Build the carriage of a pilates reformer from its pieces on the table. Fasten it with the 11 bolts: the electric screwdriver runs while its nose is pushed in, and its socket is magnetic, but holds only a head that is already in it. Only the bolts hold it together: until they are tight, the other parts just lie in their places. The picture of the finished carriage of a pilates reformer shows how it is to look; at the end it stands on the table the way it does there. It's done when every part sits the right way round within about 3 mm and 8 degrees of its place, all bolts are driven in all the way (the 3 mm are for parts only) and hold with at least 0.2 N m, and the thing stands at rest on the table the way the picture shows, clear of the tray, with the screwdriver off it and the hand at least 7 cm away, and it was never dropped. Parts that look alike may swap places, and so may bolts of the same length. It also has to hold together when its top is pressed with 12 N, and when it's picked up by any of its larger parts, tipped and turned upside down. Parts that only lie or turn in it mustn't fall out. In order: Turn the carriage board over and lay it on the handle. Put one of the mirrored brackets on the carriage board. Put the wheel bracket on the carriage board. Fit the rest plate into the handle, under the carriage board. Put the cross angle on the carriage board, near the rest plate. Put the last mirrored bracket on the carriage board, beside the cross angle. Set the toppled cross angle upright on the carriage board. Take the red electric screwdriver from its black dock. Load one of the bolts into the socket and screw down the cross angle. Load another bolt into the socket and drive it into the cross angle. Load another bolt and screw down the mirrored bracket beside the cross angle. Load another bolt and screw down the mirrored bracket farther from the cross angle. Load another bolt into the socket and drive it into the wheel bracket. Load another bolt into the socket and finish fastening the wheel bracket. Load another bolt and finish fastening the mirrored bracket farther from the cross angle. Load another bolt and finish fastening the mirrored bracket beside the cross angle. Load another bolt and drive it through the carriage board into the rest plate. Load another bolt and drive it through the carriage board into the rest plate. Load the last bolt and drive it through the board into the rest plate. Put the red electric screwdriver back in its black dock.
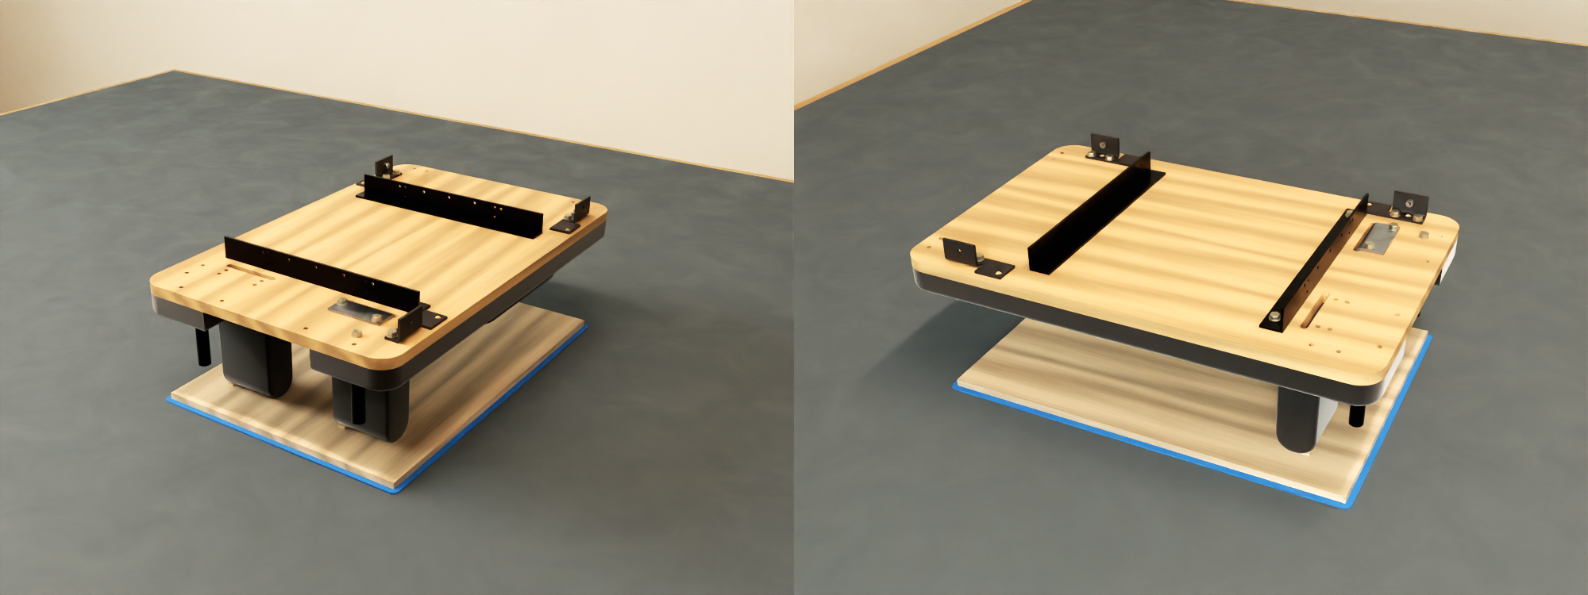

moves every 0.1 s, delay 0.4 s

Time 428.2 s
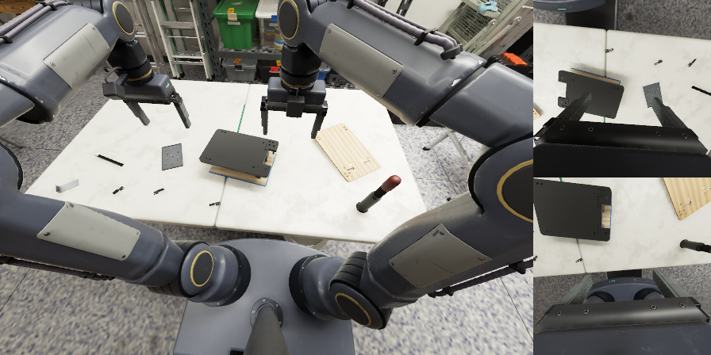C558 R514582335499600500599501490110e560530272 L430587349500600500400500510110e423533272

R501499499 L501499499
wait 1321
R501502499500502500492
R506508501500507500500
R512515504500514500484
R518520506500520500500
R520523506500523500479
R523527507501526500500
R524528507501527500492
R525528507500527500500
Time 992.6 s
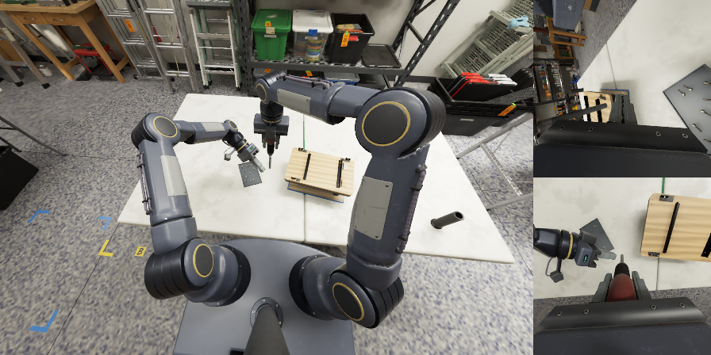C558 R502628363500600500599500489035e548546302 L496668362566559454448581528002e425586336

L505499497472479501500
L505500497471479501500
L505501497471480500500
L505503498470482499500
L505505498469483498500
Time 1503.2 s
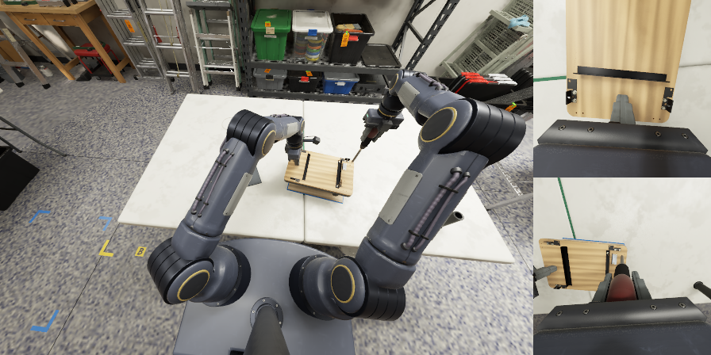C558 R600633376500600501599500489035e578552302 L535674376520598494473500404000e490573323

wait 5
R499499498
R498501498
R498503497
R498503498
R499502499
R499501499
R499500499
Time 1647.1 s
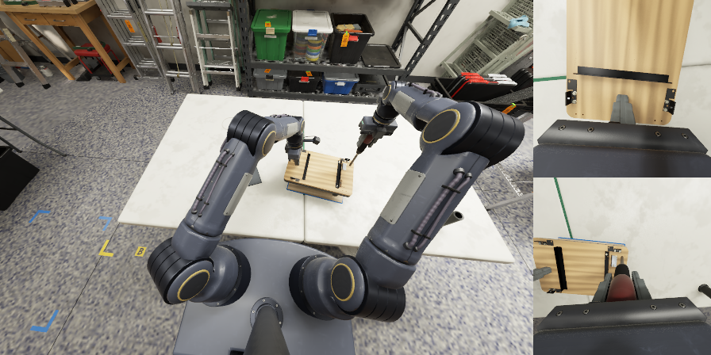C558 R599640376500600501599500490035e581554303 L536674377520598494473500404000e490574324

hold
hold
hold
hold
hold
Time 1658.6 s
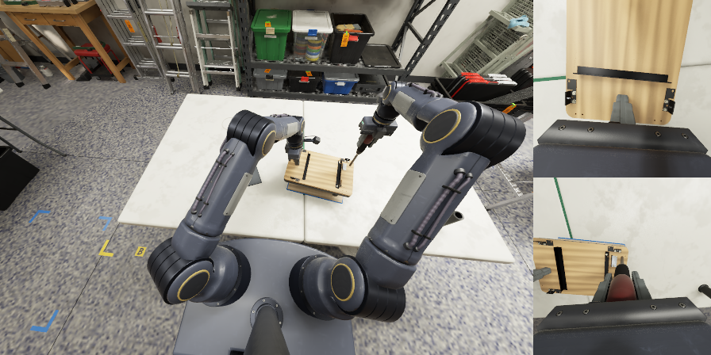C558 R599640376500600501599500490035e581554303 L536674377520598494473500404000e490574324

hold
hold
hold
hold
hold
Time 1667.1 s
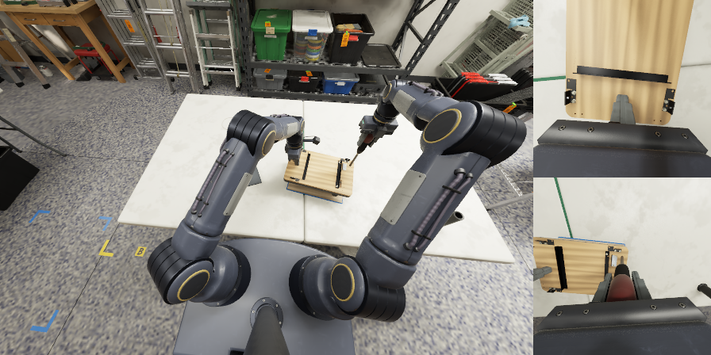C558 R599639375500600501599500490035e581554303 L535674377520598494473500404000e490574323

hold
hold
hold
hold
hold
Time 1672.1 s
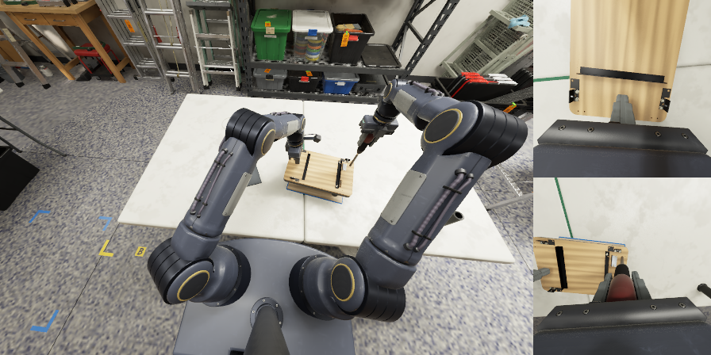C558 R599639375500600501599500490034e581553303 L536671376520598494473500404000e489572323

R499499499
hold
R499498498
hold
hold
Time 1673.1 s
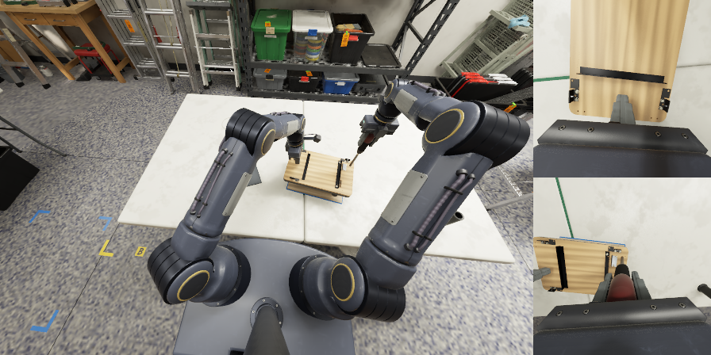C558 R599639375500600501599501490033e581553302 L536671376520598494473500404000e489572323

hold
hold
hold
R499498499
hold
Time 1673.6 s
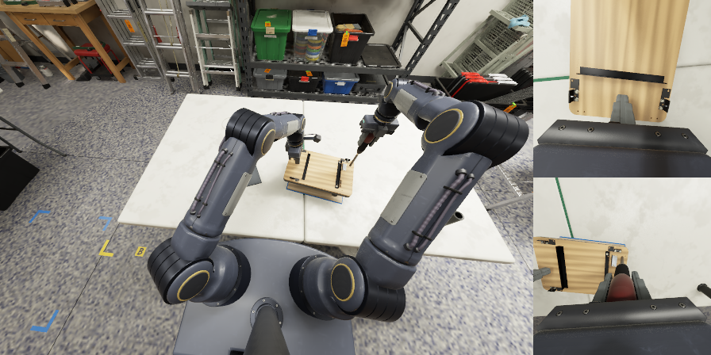C558 R599639375500600501599500490034e581553302 L536671376520598494473500404000e489572323

hold
hold
R499499499
R499498499
hold
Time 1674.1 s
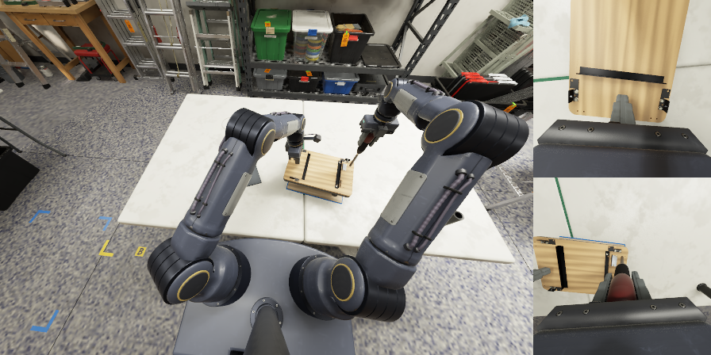C558 R601640374500600501599500490034e582555301 L537673375520598494473500404000e491574321

hold
hold
hold
hold
hold
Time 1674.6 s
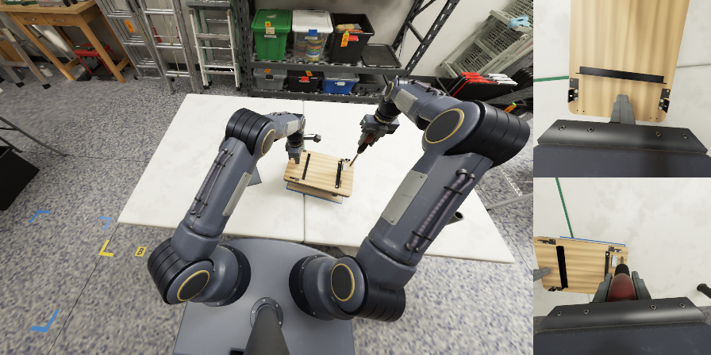C558 R599638375500600501599500490034e581553302 L536671376520598494473500404000e489572323

R498498498
hold
R498498499
hold
R498499499
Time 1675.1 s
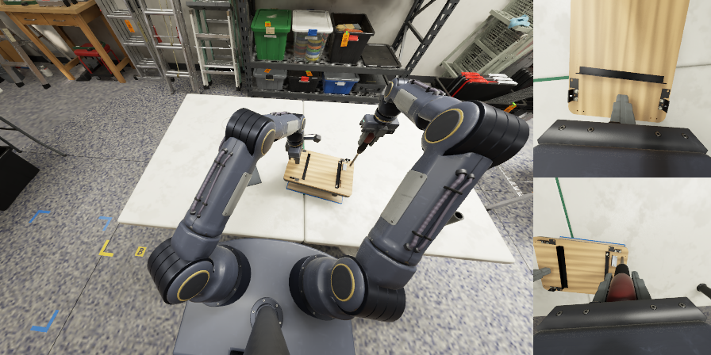C558 R599638375500600501599500490034e580553302 L536671376520598494473500404000e489572323

hold
R498498499
hold
hold
hold
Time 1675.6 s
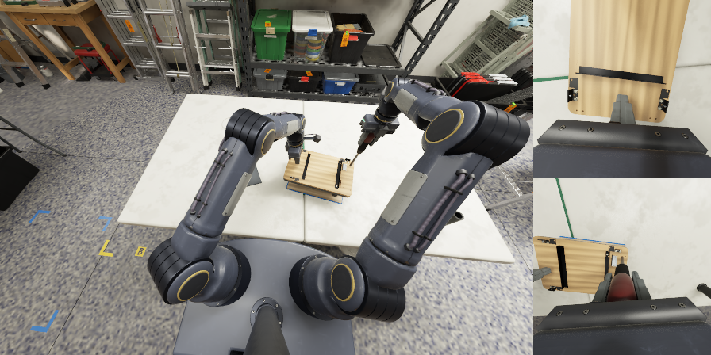C558 R599638375500600501599500490034e581553302 L536671376520598494473500404000e489572323

hold
R498498499
hold
hold
hold
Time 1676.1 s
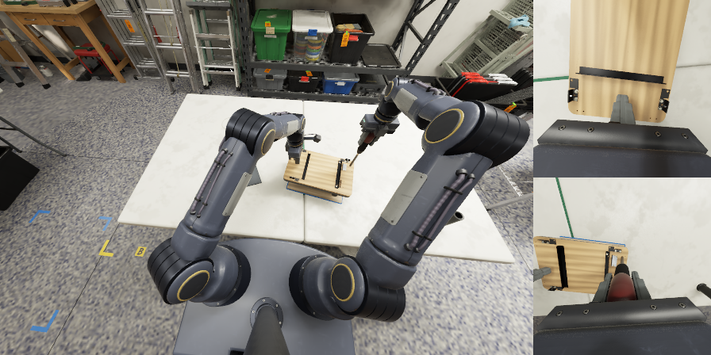C558 R599638375500600501599500490034e580553302 L536671376520598494473500404000e489572323

hold
hold
hold
R499498498
R498498499
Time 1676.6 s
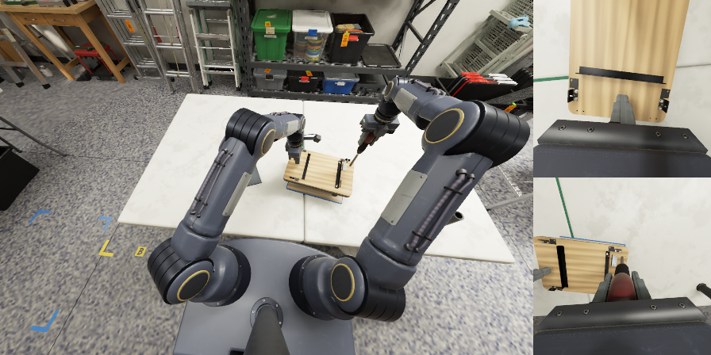C558 R599638375500600501599500490034e581553302 L536671376520598494473500404000e489572323

hold
hold
hold
hold
R499498499501500502500
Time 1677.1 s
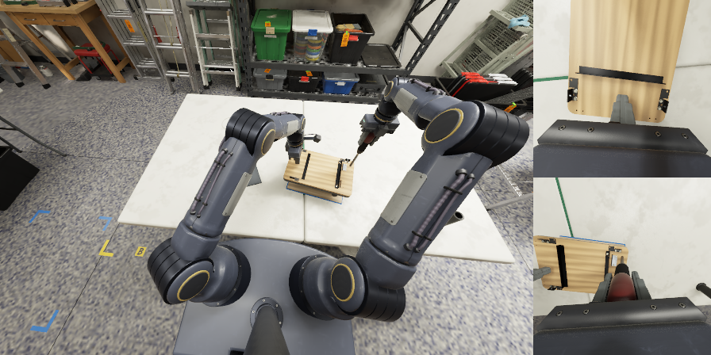C558 R599638375500600501599500490034e580553302 L536671376520598494473500404000e489572323

hold
hold
hold
hold
hold
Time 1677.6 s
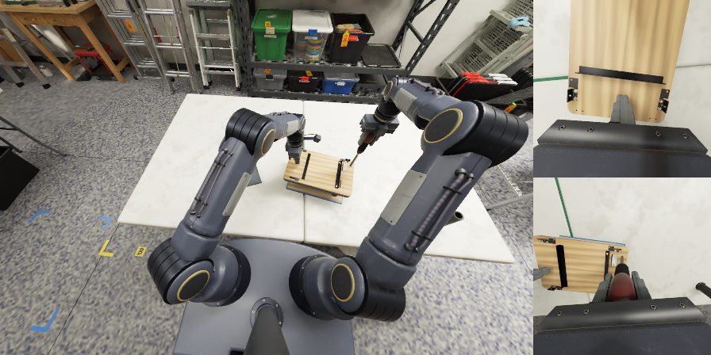C558 R599638375500600500600500490034e580553303 L536671376520598494473500404000e489572323

hold
hold
R498499499499500500500
R498498499
hold
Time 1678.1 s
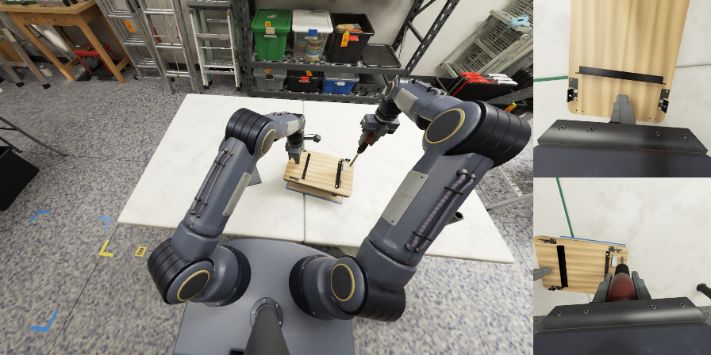C558 R599638375500600501600500490034e581553302 L536671376520598494473500404000e489572323

hold
hold
hold
hold
hold
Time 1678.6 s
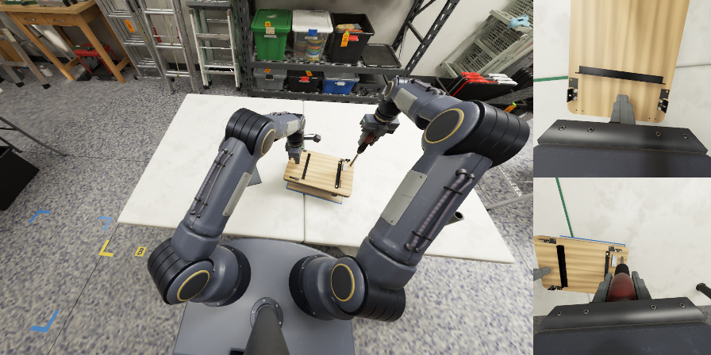C558 R599638375500600501600500490034e580553302 L536671376520598494473500404000e489572323

R499500499
R499499499
R498498499
hold
hold
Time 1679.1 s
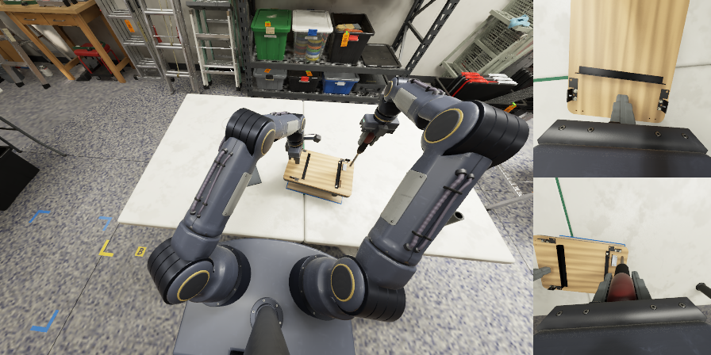C558 R599638375500600501600500490034e580553302 L536671376520598494473500404000e489572323

hold
hold
hold
hold
hold
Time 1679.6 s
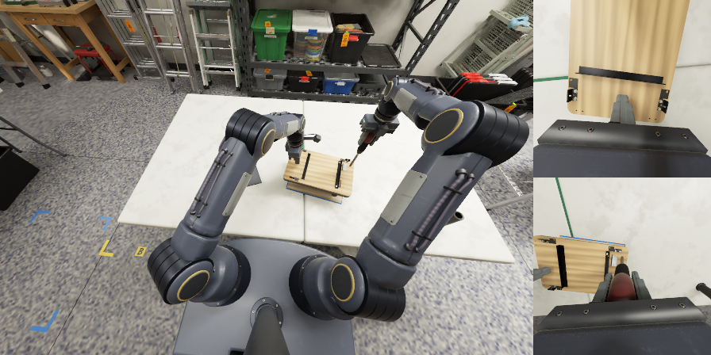C558 R599638375500600501600500490034e580553302 L535671376520598494473500404000e489572323

R499499499
R499498499
hold
hold
R498499499
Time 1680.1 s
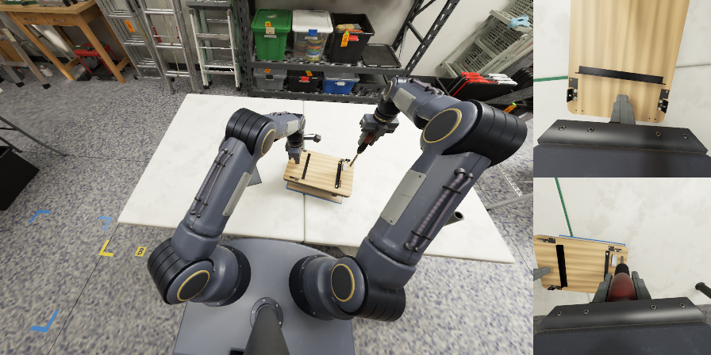C558 R599638375501600500600499490034e580553303 L536671376520598494473500404000e489572323

hold
R499498499
R498499499
R498498499
R498498499
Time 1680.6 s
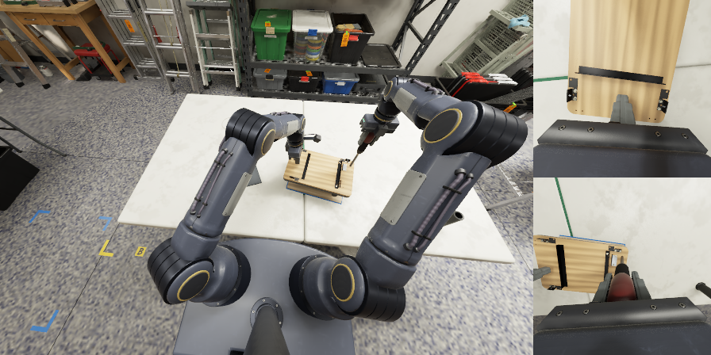C558 R599638375501600500600499490034e580553303 L536671376520598494473500404000e489572323

hold
hold
hold
hold
hold
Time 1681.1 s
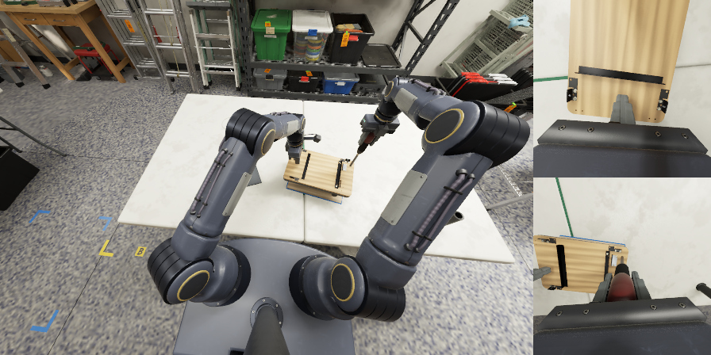C558 R599638375500600501600500490033e580553302 L536671376520598494473500404000e489572323

hold
hold
hold
hold
hold
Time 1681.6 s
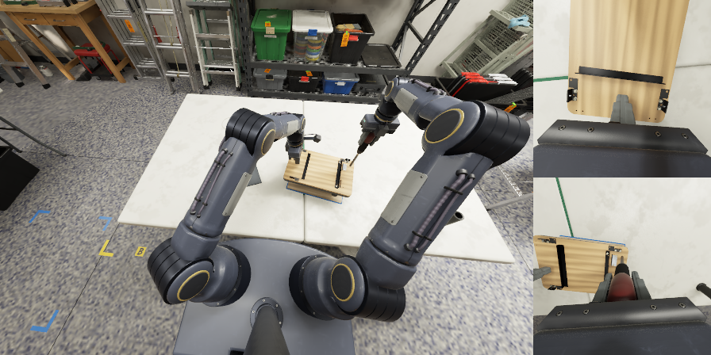C558 R599638375499600501600501490034e581553302 L536671376520598494473500404000e489572323

hold
hold
R498499499
hold
R499498499
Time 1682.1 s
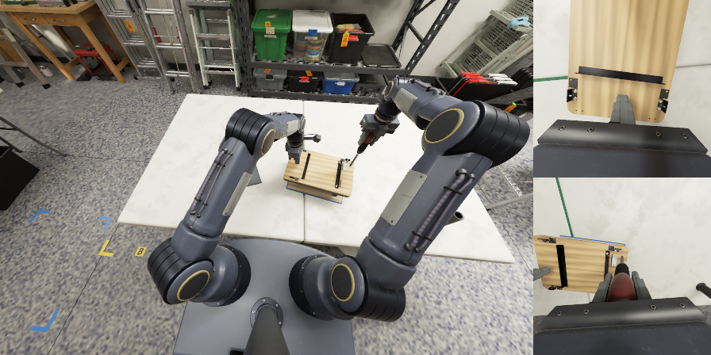C558 R599638375500600501600500490033e581553302 L536671376520598494473500404000e489572323

hold
hold
R498499499
R498498499500500500500
R498498499
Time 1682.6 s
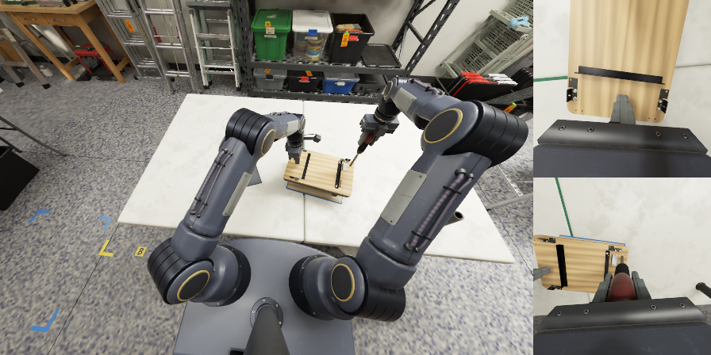C558 R599638375500600500600500490033e580553303 L536671376520598494473500404000e489572323

hold
hold
hold
hold
R498499499
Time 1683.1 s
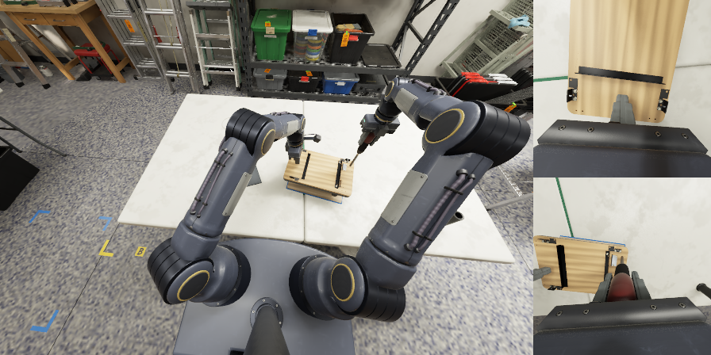C558 R599638375500600501600500490034e581553302 L536671376520598494473500404000e489572323

hold
hold
hold
hold
R499498498
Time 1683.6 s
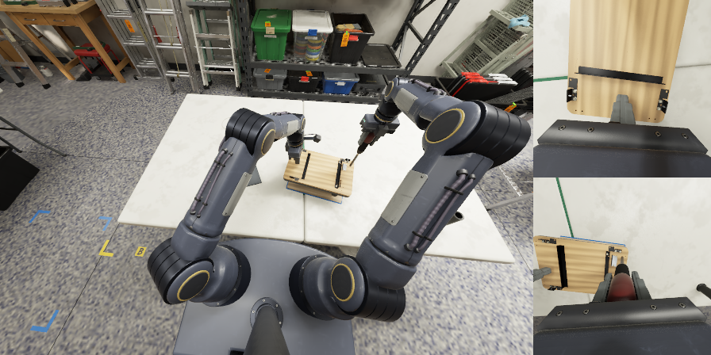C558 R599638375500600501600500490034e580553302 L535671376520598494473500404000e489572323

hold
R498498499
hold
hold
R498499499
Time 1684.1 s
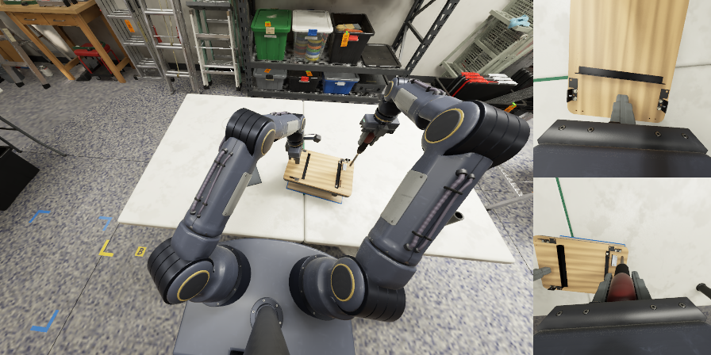C558 R599638375500600501599500490034e581553302 L536671376520598494473500404000e489572323

hold
R499498499
hold
hold
hold
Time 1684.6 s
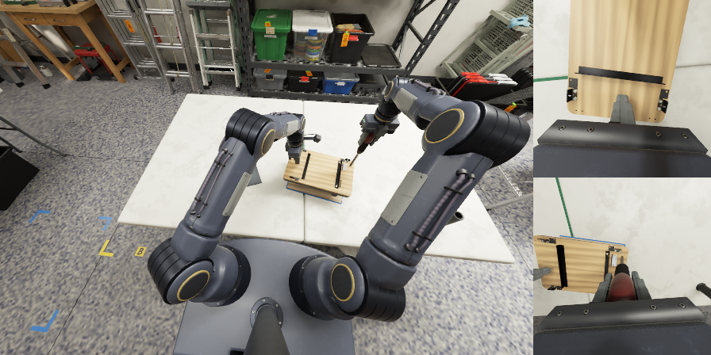C558 R599638375500600501600500490034e581553302 L536671376520598494473500404000e489572323

R498498499
hold
hold
hold
hold
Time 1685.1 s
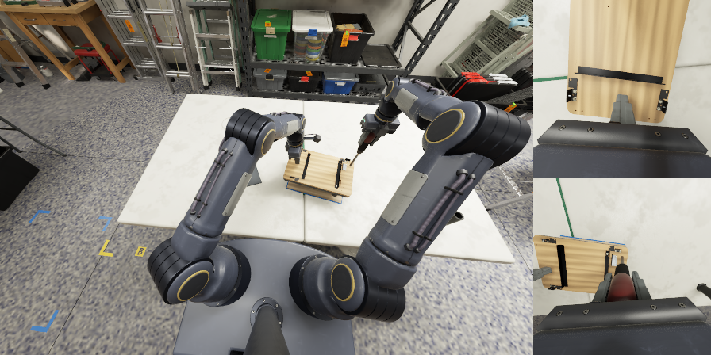C558 R599638375500600501600500490034e581553302 L536671376520598494473500404000e489572323

R498499499
R498498499
hold
R498499499
R498498499
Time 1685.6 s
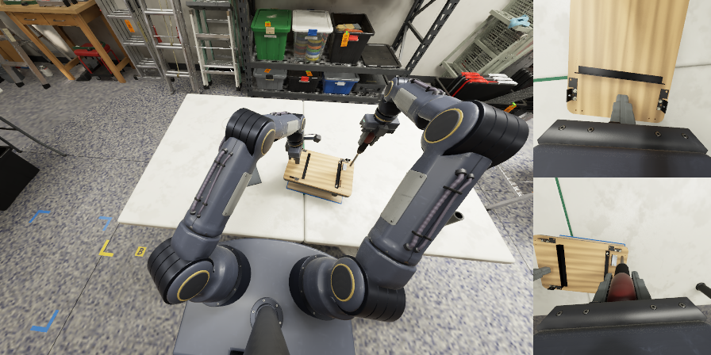C558 R599638375500600501600500490034e580553302 L536671376520598494473500404000e489572323

hold
L499498499
L499495499
R501498498501500502500 L499491499
R510498496503500510500 L499487499
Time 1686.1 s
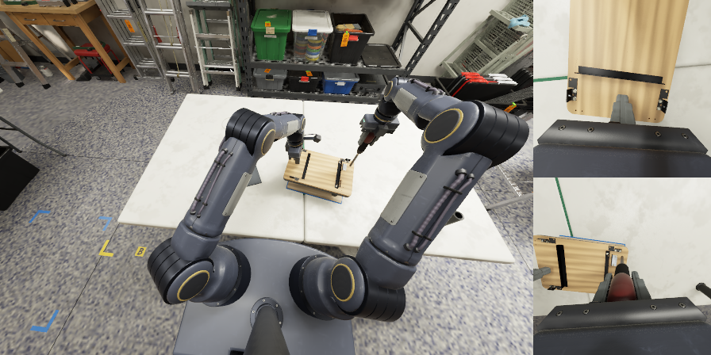C558 R599638375500600500600500490034e580553302 L536671376520598494473500404000e489572323

R520499494505500518500 L499486499
R525502491506500523500 L500487499
R525504491507500524500 L499489499
R524505492507500524500
R521506494506500521500 L498498499
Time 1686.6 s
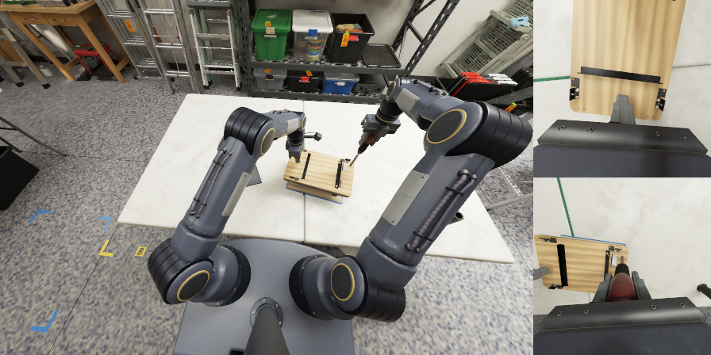C558 R600638375499600501600501490034e583553301 L536669376520598494473500404000e489570322

R513503495505501514500
R504498497503501507500
R498489499500500500500
R495484500499500496500
R493483501498500494500
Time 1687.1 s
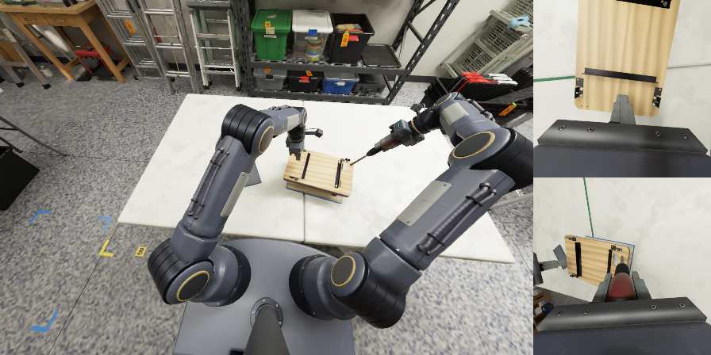C558 R617642370458590513590543493034e603567297 L537666375520598494473500404000e490570320

R490485501498500492500
R486487503497500489500
R481488505496500486500
R478491506495500483500
R476493507495500482500
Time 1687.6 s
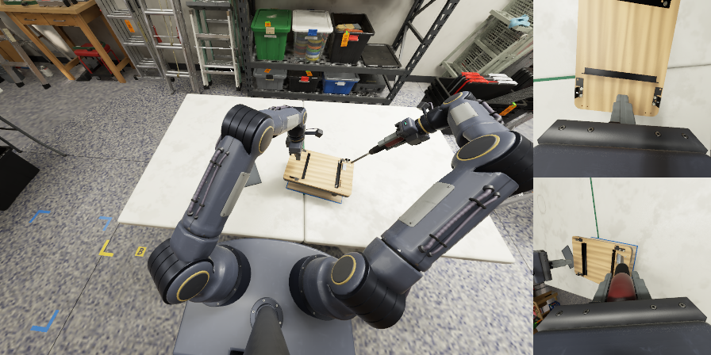C558 R615637371456589514589546493034e601564297 L535664376520598494473500404000e488568321

R477496507495500483500
R481498506496500486500
R486500505497500489500
R491501502499500493500
R495500500500500497500
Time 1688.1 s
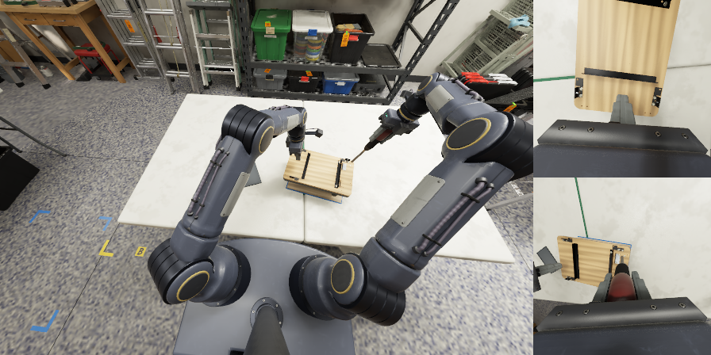C558 R607634373482598506598519490034e590557297 L537666375520598494473500404000e490570319

R497498499500500499500
R498498499
hold
hold
hold
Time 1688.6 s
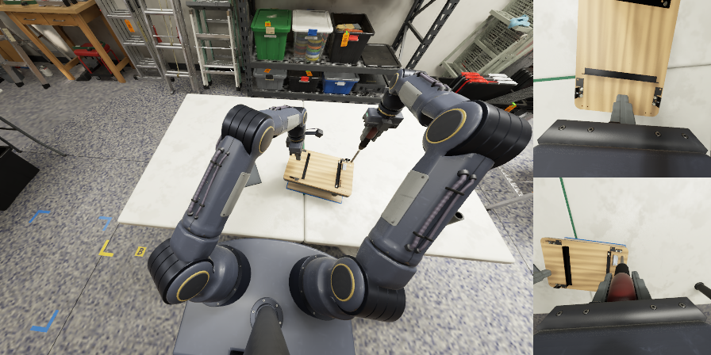C558 R599632377499600502599501490034e581553302 L536664376520598494473500404000e488568321

hold
hold
hold
hold
hold
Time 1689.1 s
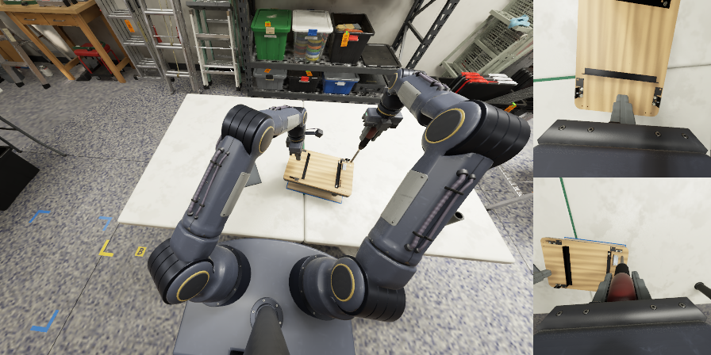C558 R599632377499600501599501490034e580553302 L536664376520598494473500404000e488568321

hold
hold
hold
hold
hold
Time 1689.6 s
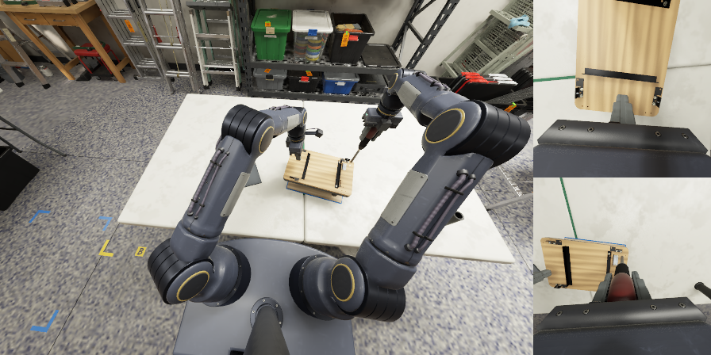C558 R599632377499600501599501490034e580553302 L536664376520598494473500404000e488568321

hold
hold
hold
hold
hold
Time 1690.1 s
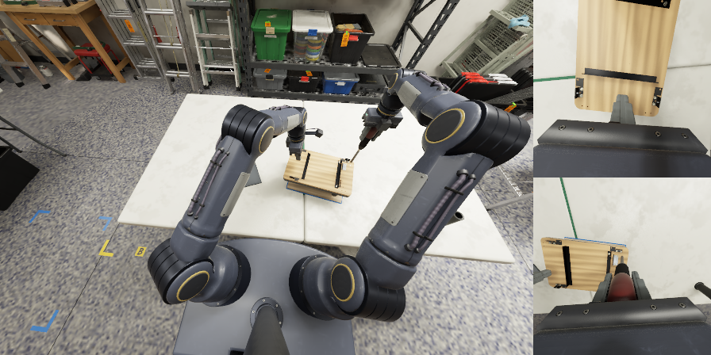C558 R599632377499600501599501490034e580553302 L536664376520598494473500404000e488568321

hold
hold
hold
hold
hold
